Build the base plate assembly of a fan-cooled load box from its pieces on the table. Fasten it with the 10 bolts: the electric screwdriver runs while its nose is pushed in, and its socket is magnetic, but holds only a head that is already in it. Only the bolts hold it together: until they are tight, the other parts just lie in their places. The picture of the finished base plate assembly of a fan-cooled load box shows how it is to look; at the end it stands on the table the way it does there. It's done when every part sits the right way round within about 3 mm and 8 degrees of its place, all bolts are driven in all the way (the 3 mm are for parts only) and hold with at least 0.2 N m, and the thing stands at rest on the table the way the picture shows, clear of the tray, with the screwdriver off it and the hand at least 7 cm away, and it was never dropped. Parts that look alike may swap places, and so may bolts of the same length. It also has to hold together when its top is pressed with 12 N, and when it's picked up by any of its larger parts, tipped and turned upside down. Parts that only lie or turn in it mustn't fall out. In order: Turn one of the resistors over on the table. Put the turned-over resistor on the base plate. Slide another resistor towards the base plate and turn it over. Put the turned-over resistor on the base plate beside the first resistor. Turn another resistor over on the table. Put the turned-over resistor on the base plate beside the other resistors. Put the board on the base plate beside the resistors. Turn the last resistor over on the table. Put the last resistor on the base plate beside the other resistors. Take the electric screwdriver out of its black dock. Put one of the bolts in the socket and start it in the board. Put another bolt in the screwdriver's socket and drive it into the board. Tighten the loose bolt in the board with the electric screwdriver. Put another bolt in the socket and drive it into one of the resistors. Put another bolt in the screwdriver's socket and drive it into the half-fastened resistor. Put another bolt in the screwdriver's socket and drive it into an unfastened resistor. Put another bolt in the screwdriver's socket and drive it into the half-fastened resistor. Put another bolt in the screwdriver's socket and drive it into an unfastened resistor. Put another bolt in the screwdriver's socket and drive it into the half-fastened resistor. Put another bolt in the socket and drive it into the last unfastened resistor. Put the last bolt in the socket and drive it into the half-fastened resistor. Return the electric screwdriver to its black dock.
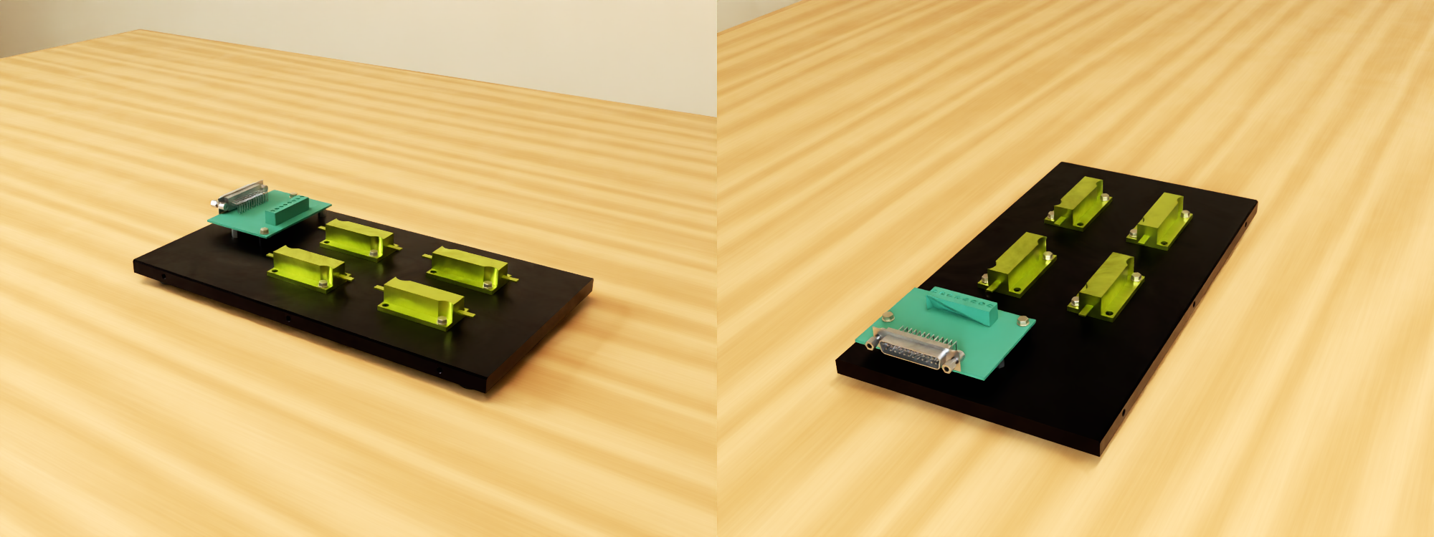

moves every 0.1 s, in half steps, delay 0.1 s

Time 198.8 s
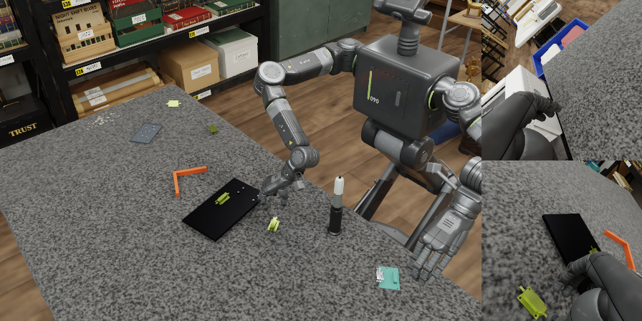C538 R516769532506600502400506508028t515525625i523568626m506569626r490540566l479539560e516685597 L597709423500600500580500560096t515512623i521394624m504394625r487393622l472396602e676699469

R500498502
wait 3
Rm500499500
R501498504500512502500t500499500i500501500m500501500
R501498504499526506500t500501500i500500499m500499500
R501500504499534508500t500499500i500502500m500501500
R499502504498534511500i500501500
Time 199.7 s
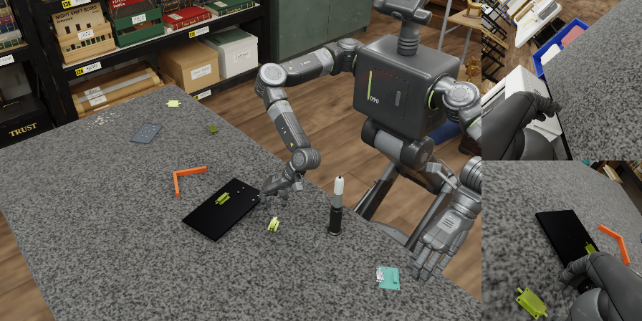C538 R516769532503600501402503519028t515525625i523568625m506568626r490540566l479539560e517686596 L597709423500600500580500560096t515512623i521394624m504394625r487393622l472396602e676699469

R499512506499526506500
R499522506
R499520504500504502500
hold
hold
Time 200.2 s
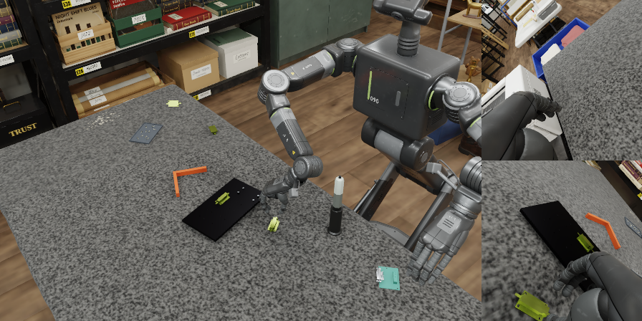C538 R516773532499600500406499534030t514524625i523569625m506569626r490540566l479539560e519690592 L597709423500600500580500560096t515512623i521394624m504394625r487393622l472396602e676699469

hold
hold
hold
hold
hold
hold
hold
hold
hold
hold
hold
R500498502
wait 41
R500500500
R499508496
R499520492500500498500
R496534488500498498500
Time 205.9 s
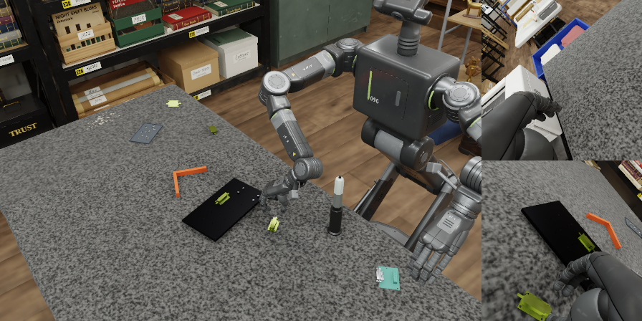C538 R516774532499600500406499534030t514524625i523569625m506569626r490540566l479539560e519691591 L597709423500600500580500560096t515512623i521394624m504394625r487393622l472396602e676699469

R496540488
R499538494
R502528500
R502518502
R503510504
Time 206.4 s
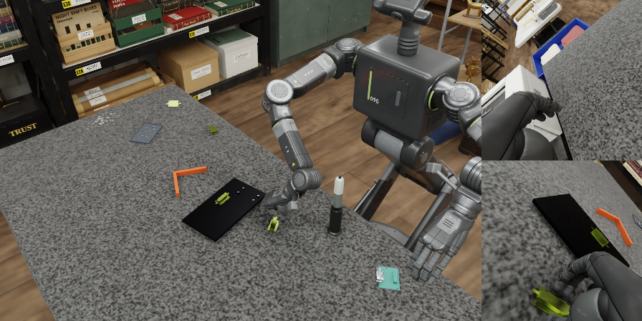C538 R515783529500600501406500533030t514524625i523569625m506569626r490540566l479539560e522697589 L597709422500600500580500560096t515512623i521394624m504394625r487393622l472396602e676699469

hold
R500500502
Rt501503500i500499500m500498500
Rt501507500i500495500m500494500
hold
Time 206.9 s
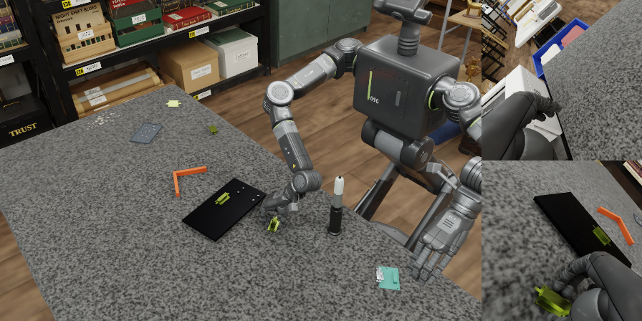C538 R516784529500600500406500533028t515526625i523569626m506568626r490540566l479539560e522699589 L597709423500600500580500560096t515512623i521394624m504394625r487393622l472396602e676699469

Rt500506500i500495500m500494500
Rt500506500i500494500m500499500
Rt500505500i500495500m500500499
Ri500494500
Rt500503499i500498499m500498499
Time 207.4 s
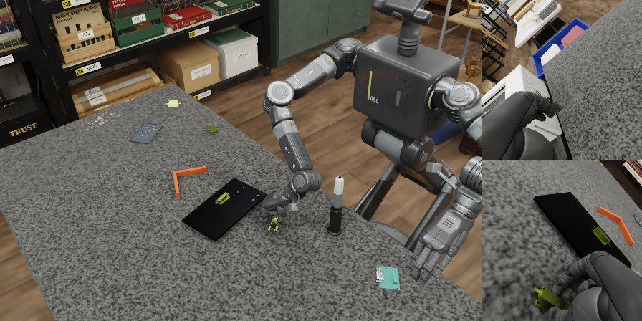C538 R516784529500600500406500533014t515533625i524561626m506564626r490540566l479539560e522699589 L597709423500600500580500560096t515512623i521394624m504394625r487393622l472396602e676699469

Rt500507498i500496499m500495499r500500499l500500499
Rt501511496i499495497m500494498r500500497l501500497
Ri499494498
Rt502511497m500495499r500500497l501501497
Rt502510497i499493498r500500497l501501497
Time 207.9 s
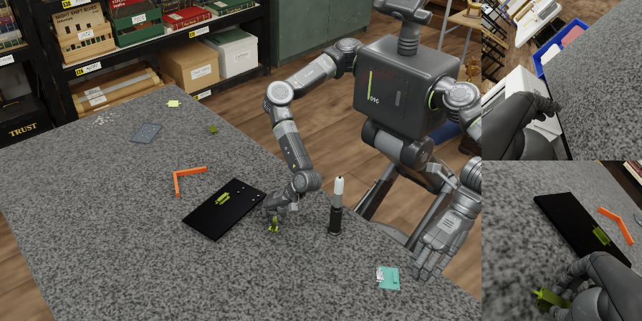C538 R516784529500600500406500533011t515535624i524561625m506561625r490540563l479539557e522699589 L597709422500600500580500560096t515512623i521394624m504394625r487393622l472396602e676699469

hold
Rr500500497l500500498
Rm500496498r500501497l500500498
Rl500500498
Rr500501497l500501498
hold
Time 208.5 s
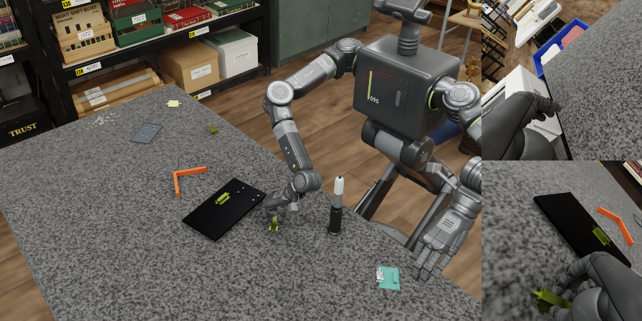C538 R516784529500600501406500533010t515535624i524561625m507561625r490541559l479540553e522699589 L597709423500600500580500560096t515512623i521394624m504394625r487393622l472396602e676699469

Rr500501498l500501499
Rl500501499
Rr500501499
Rr500501499l500501499
Rt503510497m499495498
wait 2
R500490502t503516495i498491497m500493497
R500480502t503517494m500492497e498482498
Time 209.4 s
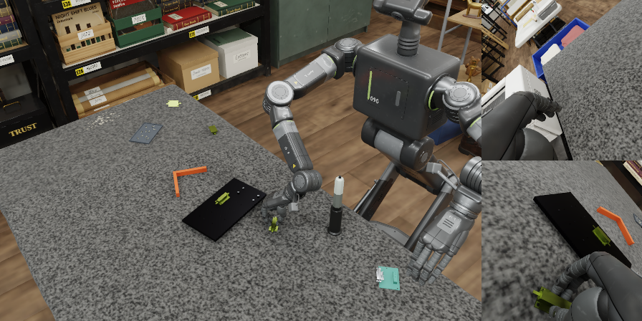C538 R516784529500600500406500533010t515535624i524561625m506561625r490543556l478542551e522699589 L597709423500600500580500560096t515512623i521394624m504394625r487393622l472396602e676699469

R497456505
R495430507500502500500i498490497
R477422518500508500500
R449438535500516500500
R421464552500524500500t504517494e473474545
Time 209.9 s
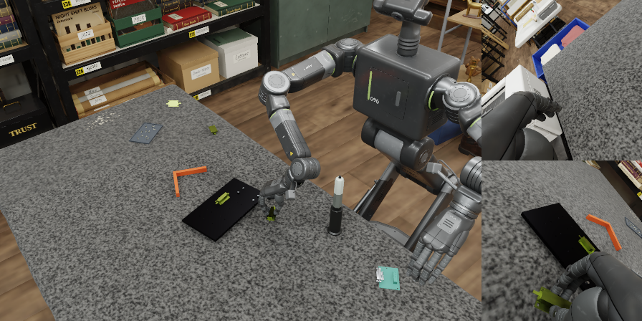C538 R512771531500600500407500536010t515535624i524560626m506561625r490543556l478542551e519691591 L598709422500600500580500560096t515512623i521394624m504394625r487393622l472396602e676699469

R407484560500528500500
R399492564500528500500
R401498563500528500500
R418510552500526502500e490508526
R440530541500520502500
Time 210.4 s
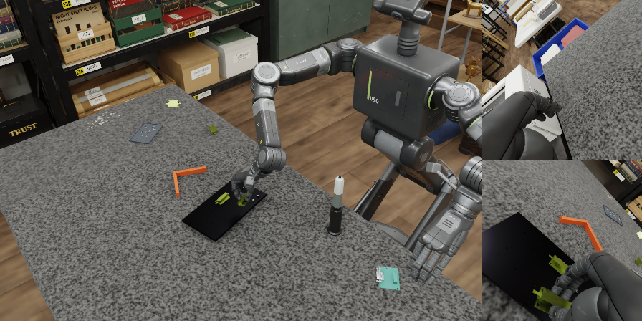C538 R489768546500600500418500557010t515535624i523561626m506560625r490543556l478542551e513688603 L597709423500600500580500560096t515512623i521394624m504394625r487393622l472396602e676699469

R464540526500512502500
R486538513
R497522505i499491497m499492496
Rt502517494
Ri499492497
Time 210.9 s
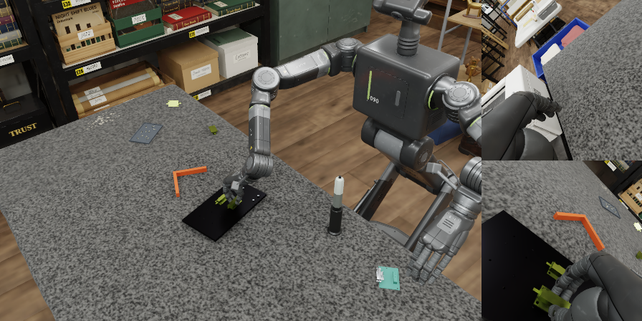C538 R482776550500600501423499563009t516536624i523559625m506560625r490543556l478542551e513693604 L597709422500600500580500560096t515512623i521394624m504394625r487393622l472396602e677698469

R500498502m500493497
hold
hold
Rt501517494
hold
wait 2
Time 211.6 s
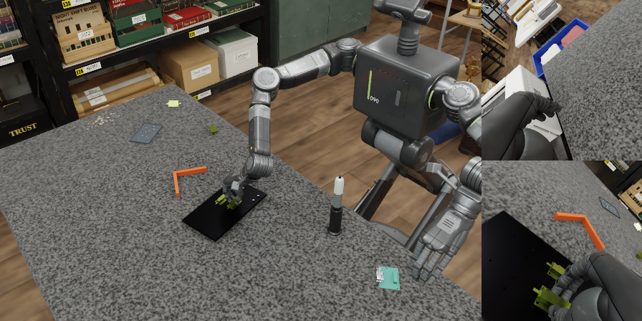C538 R482776550499600501423499563009t516536624i524559625m506560624r490543556l478542551e513694604 L597709422500600500580500560096t515512623i521394624m504394625r487393622l472396602e676698469

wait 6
Rt501517494
hold
hold
hold
Rt500517494
hold
hold
Rm499492496
Ri499493498
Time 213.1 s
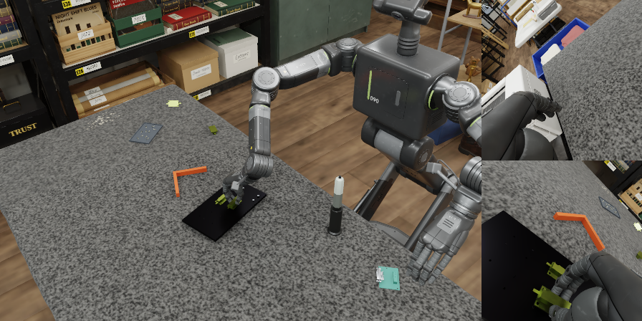C538 R482776550499600501423499563009t515536624i524559625m506560625r490543556l478542551e513693604 L597709423500600500580500560096t515512623i521394624m504394625r487393622l472396602e676698469

hold
hold
hold
hold
Rt501516494
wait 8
Rt500516494
hold
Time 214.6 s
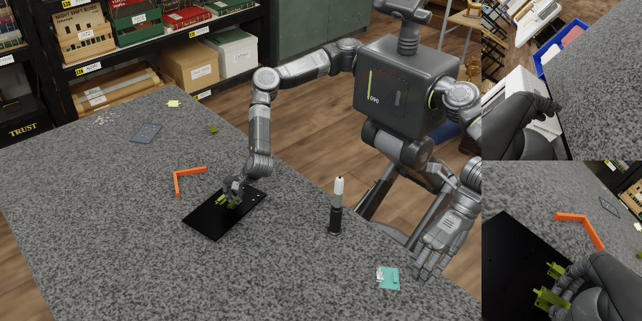C538 R482776550499600501423499563009t515536624i524559625m505560624r490543556l478542551e513693604 L597709423500600500580500560096t515512623i521394624m504394625r487393622l472396602e676698469

Rm500492496
hold
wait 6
R503502504498502500500
R507508505498504502500
R509514505498504502500
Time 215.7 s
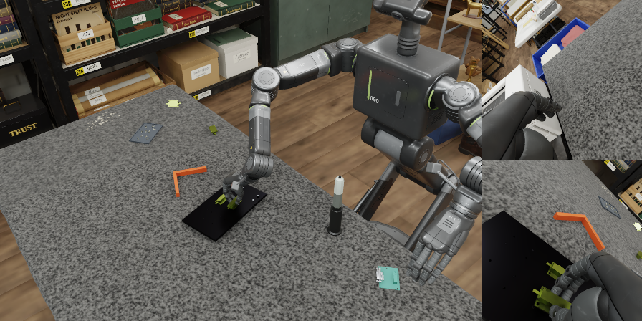C538 R482776550499600500423499564009t515536624i524559625m506560624r490543556l478542551e513694604 L597709423500600500580500560096t515512623i521394624m504394625r487393622l472396602e676698469

R507514503498504502500
R505512503
R502508502
R500504502
hold
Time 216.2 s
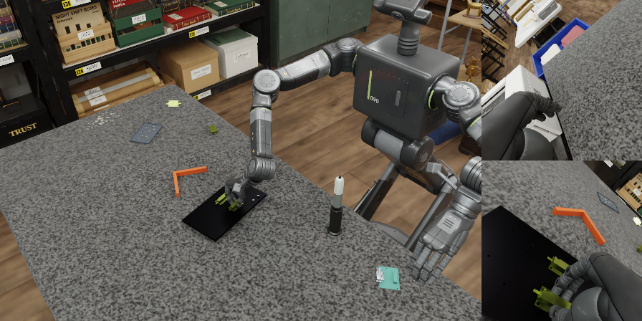C538 R483779550497600499425499566009t515536624i524559625m506560624r490543556l478542551e513696604 L597709423500600500580500560096t515512623i521394624m504394625r487393622l472396602e676698469

hold
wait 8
Rt501516495
hold
hold
hold
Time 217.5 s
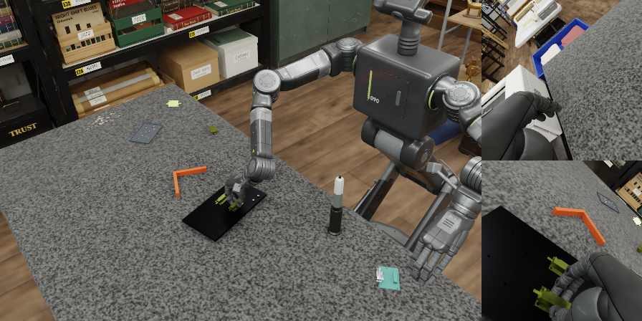C538 R483779550497600499425499566009t515536624i524559625m506560624r490543556l478542551e513696604 L597709423500600500580500560096t515512623i521394624m504394625r487393622l472396602e676698469

hold
Rm500491496
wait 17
Rt502516495
hold
hold
hold
hold
Rt502516494
hold
hold
hold
hold
hold
hold
hold
hold
hold
hold
R501500504
R500498502
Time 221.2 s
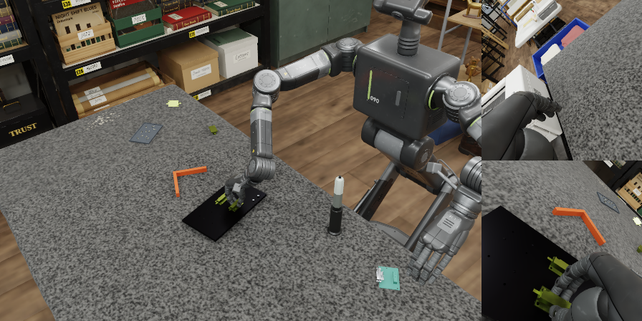C538 R483779550497600499425499566008t515536624i524559625m506560624r490543556l478542551e513696604 L597709423500600500580500560096t515512623i521394624m504394625r487393622l472396602e676698469

R500496502
R500494502
R498494502500502500500
R496496503500504500500
R496502501500504500500
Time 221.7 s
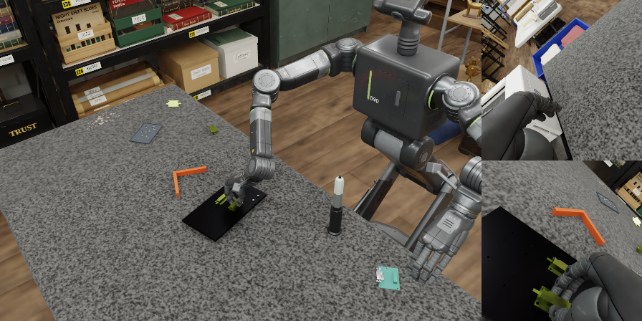C538 R483779550498600499425499566009t515536624i524559625m506560624r490543556l478542551e513695604 L597709423500600500580500560096t515512623i521394624m504394625r487393622l472396602e676698469

R500504500
R502504500
R500502502
R500502502
hold
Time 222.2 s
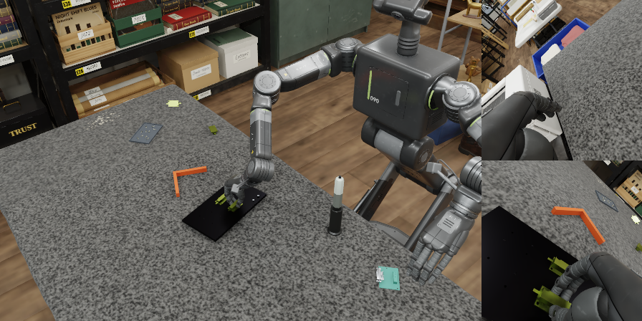C538 R483779550498600499426499567009t515536624i524559625m506560624r490543556l478542551e514696603 L597709423500600500580500560096t515512623i521394624m504394625r487393622l472396602e676698469

hold
hold
hold
hold
hold
hold
hold
hold
Rm499491495
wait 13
Rt501516495
hold
hold
Rt502516494i499493497m500494498
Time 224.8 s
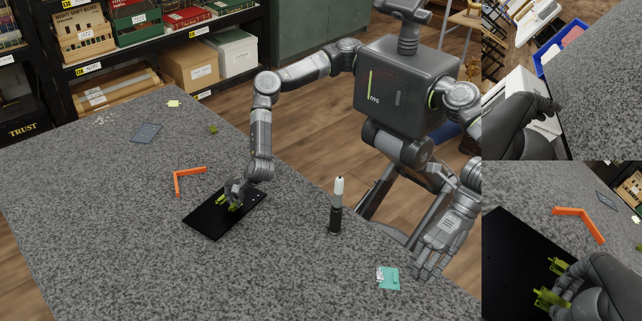C538 R483780550498600499426499567006t515537624i524558625m505559623r490543556l478542551e514696603 L597709423500600500580500560096t515512623i521394624m504394625r487393622l472396602e676698469

hold
hold
Rt502513495m500493498
hold
hold
hold
Rm500493497
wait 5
Ri499494498
Rm500492496
hold
hold
Rm499492496
hold
hold
hold
R501498504i499495499
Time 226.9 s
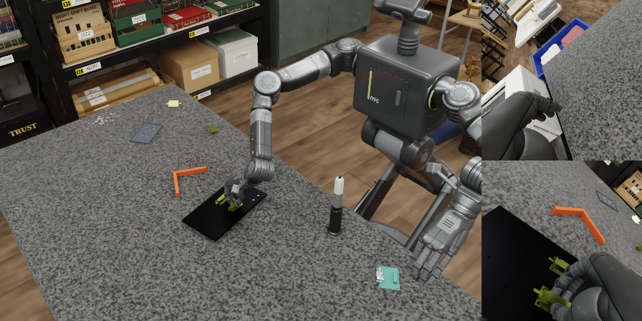C538 R483780550498600500426499567003t515539623i524557624m506558624r490543556l478542551e514697603 L597709423500600500580500560096t515512623i521394624m504394625r487393622l472396602e676698469

R501494506
R501492506
R501492504e500490498
R501494504i498494498
R501496504500498500500
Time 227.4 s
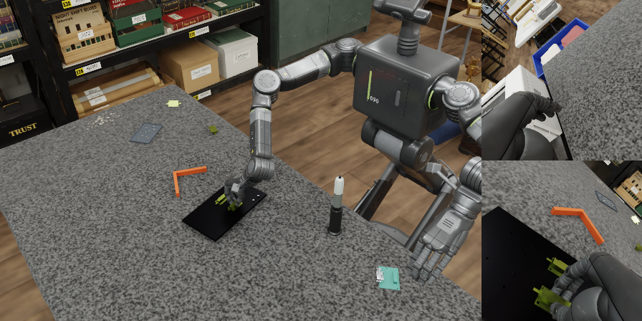C538 R483779550498600500426499567003t516540623i524558625m506558624r490543556l478542551e513696604 L597709423500600500580500560096t515512623i521394624m504394625r487393622l472396602e676698469

R501500506
R501502504500498500500m500492496
R501504504t501512496
R500504502
R498504502
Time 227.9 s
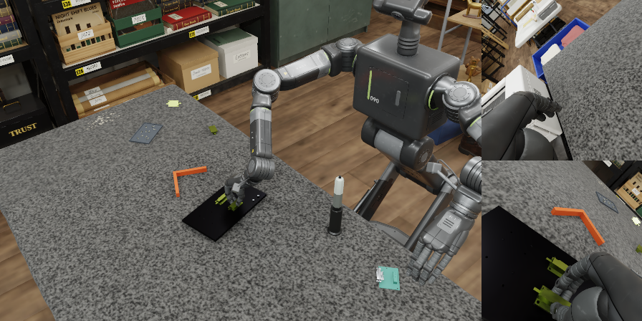C538 R483779551498600500425498566003t516540623i523558625m506558624r490543556l478542551e513695604 L597709423500600500580500560096t515512623i521394624m504394625r487393622l472396602e676698469

Rm499491495
hold
R502504502
hold
R503504504
hold
R501504504
hold
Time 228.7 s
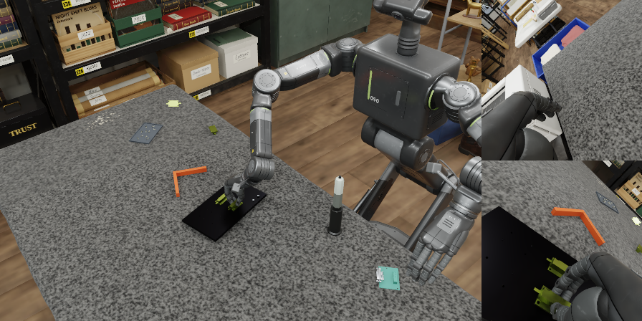C538 R483779551497600500425498566003t515539624i523558625m506558624r490543556l478542551e513695604 L597709423500600500580500560096t515512623i521394624m504394625r487393622l472396602e676698469

hold
hold
R502504502
hold
hold
hold
hold
hold
hold
Rt501512496i500495498m499490495
hold
hold
hold
hold
hold
hold
hold
hold
hold
hold
hold
hold
hold
Rt501511496
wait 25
R503502504
R502498502
R500496502
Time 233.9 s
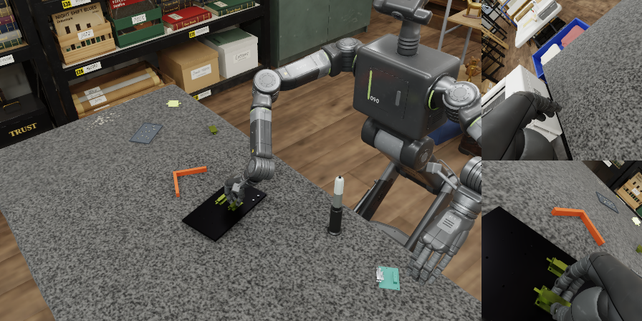C538 R483779550497600500425498566003t515539624i524558625m505558624r490543556l478542551e513695604 L597709423500600500580500560096t515512623i521394624m504394625r487393622l472396602e676698469

R500494502
R500496500498498500500
R499498496498494500500
R499500496500494500500
R500502498
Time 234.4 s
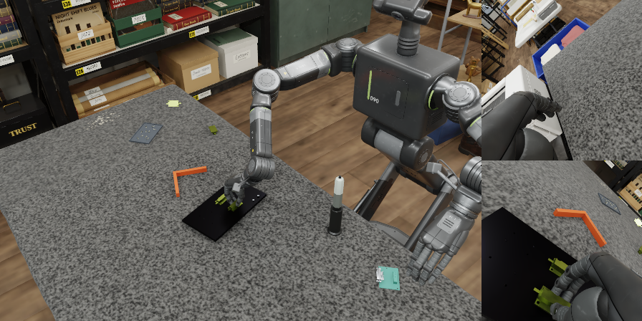C538 R483779550498600499424499564003t515539624i524558625m505558624r490543556l478542551e513695604 L597709423500600500580500560096t515512623i521394624m504394625r487393622l472396602e676698469

R500502500
R500502502
R500504502
hold
R500502500
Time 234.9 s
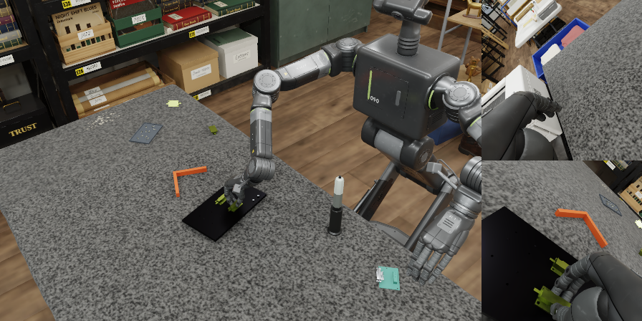C538 R483779550498600500423499564004t515539624i524557625m505558624r490543556l478542551e513695604 L597709423500600500580500560096t515512623i521394624m504394625r487393622l472396602e676698469

R502500500i499496499
hold
R503500504
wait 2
Rt502515494i499493497m501495498
Rm501494498
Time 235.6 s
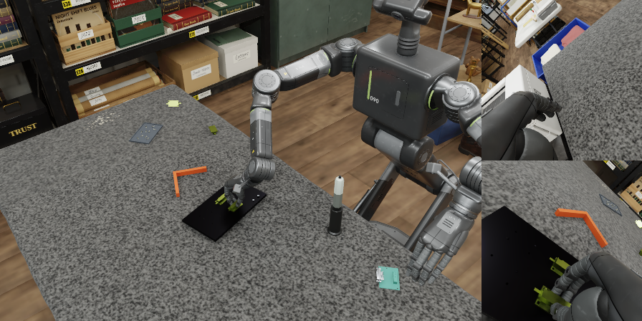C538 R483780550498600499423498564003t515539624i523557625m505558624r490543556l478542551e513695604 L597709422500600500580500560096t515512623i521394624m504394625r487393622l472396602e676698469

hold
R500500502t501514495
Rm499493497
hold
hold
hold
Rt502513495
hold
hold
Rm500492496
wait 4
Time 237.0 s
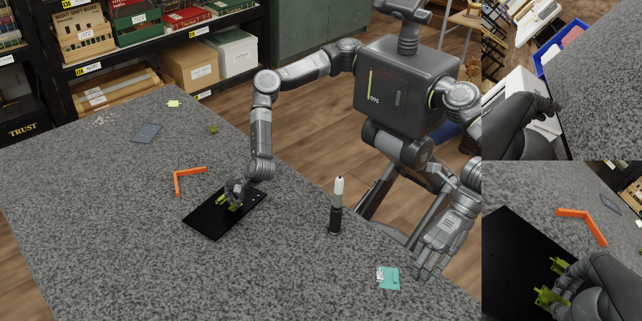C538 R483780550498600499423499564003t515540623i523557625m506558624r490543556l478542551e513696604 L597709423500600500580500560096t515512623i521394624m504394625r487393622l472396602e676698469

Ri498494498
hold
hold
Ri499494498
hold
hold
hold
hold
hold
Rm499491496
hold
hold
hold
hold
hold
hold
hold
hold
Rm500491495
hold
hold
Ri499495498
hold
hold
Rm499490495
Ri500495499
hold
hold
hold
hold
hold
hold
Rt502513495
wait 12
Rt502511496i499496498m499491495
Rt501505498i500498499m500496498
Rt500499500i500501500m500501500
Rt500499500
Rt500499500i500501500m500502500
Rt500498500i500503500m500503500
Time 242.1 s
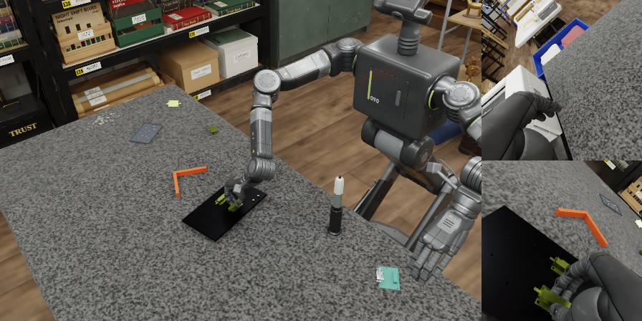C538 R483780550498600499423499564005t516538623i524558625m506559624r490543556l478542551e513696604 L597709423500600500580500560096t515512623i521394624m504394625r487393622l472396602e676698469

Rt500496500i500504500m500504500
Rt500496500i500504500m500502500
Rt500496500i500503500m500499500
Rt500491501i500509501m500505501r500499504l500498503
Ri500510501r500498506l500499504
